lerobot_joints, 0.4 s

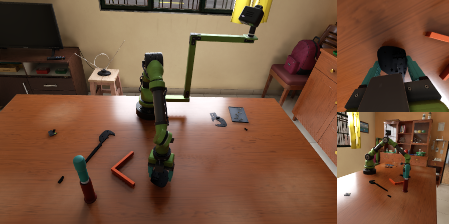R joints -5 42 3 87 -18 59 7, 485 55 35, 0 -1 -100, -25 -97 1, 72. Camera 1037 26 797, -79 7 -61, 4 100 5
{"j1.pos": -4.9, "j2.pos": 42.2, "j3.pos": 2.6, "j4.pos": 87.0, "j5.pos": -18.5, "j6.pos": 59.1, "j7.pos": 7.1, "grip.pos": 77}

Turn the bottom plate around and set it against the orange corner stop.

{"j1.pos": 0.1, "j2.pos": 40.2, "j3.pos": 9.3, "j4.pos": 91.1, "j5.pos": -23.3, "j6.pos": 57.3, "j7.pos": -17.4, "grip.pos": 66}
